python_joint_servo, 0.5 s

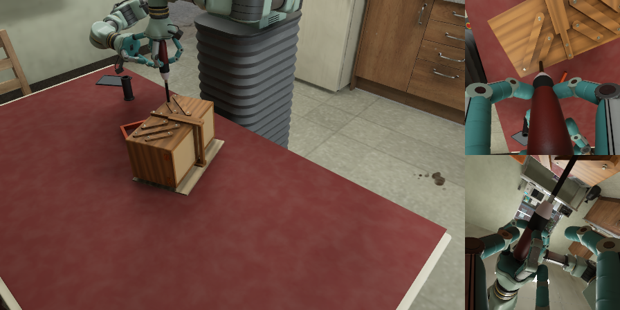R joints 60 38 -63 90 -53 64 -5, 495 -13 326, -15 98 -11, -99 -15 0, 70, tips 0 -43 146, 37 21 147, -38 22 147. L joints 101 20 -89 97 -120 114 67, 497 54 320, 5 2 -100, 88 47 5, 26, tips 0 23 132, 18 -10 132, -18 -9 132. Torso joints 407. Base. Camera 1199 1000 835, -58 -54 -61, -67 74 -1
right.servo_j([1.047, 0.665, -1.098, 1.576, -0.928, 1.124, -0.081])
right.gripper.move(0.070)
right.move_thumb(0.000, -0.043, 0.146)
right.move_index(0.037, 0.021, 0.147)
right.move_middle(-0.038, 0.022, 0.147)
left.servo_j([1.758, 0.353, -1.558, 1.688, -2.102, 1.994, 1.173])
left.gripper.move(0.026)
left.move_thumb(0.000, 0.023, 0.132)
left.move_index(0.018, -0.010, 0.132)
left.move_middle(-0.018, -0.009, 0.132)
torso.move(0.407)
base.move(0.000, 0.000, 0.000)

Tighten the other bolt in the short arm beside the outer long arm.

right.servo_j([1.012, 0.559, -1.134, 1.587, -0.963, 0.984, -0.028])
right.gripper.move(0.052)
right.move_thumb(0.000, -0.033, 0.145)
right.move_index(0.024, 0.013, 0.144)
right.move_middle(-0.025, 0.014, 0.144)
left.servo_j([1.745, 0.352, -1.563, 1.686, -2.108, 1.984, 1.176])
left.gripper.move(0.011)
left.move_thumb(0.000, 0.008, 0.122)
left.move_index(0.001, 0.000, 0.120)
left.move_middle(0.000, 0.002, 0.118)
